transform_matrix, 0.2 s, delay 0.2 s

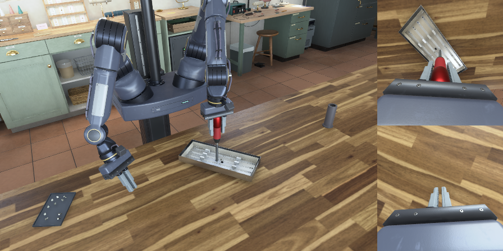R 505 -323 64, 43 26 -87, 49 -87 -2, 8. L 496 34 168, -1 1 -100, -16 -99 0, 35. Base. Camera 1233 -435 742, -76 37 -53, 46 89 -6
right matrix: 0.763 0.487 0.425 0.505 0.413 -0.873 0.259 -0.323 0.498 -0.022 -0.867 0.064; gripper: 0.008
left matrix: 0.987 -0.159 -0.008 0.496 -0.159 -0.987 0.006 0.034 -0.009 -0.005 -1.000 0.168; gripper: 0.035
base: 0.000 0.000 0.000

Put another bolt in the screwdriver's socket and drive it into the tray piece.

right matrix: 0.975 0.063 0.212 0.479 0.058 -0.998 0.031 -0.422 0.213 -0.018 -0.977 0.064; gripper: 0.009
left matrix: 0.987 -0.159 -0.008 0.496 -0.159 -0.987 0.006 0.034 -0.009 -0.004 -1.000 0.169; gripper: 0.025
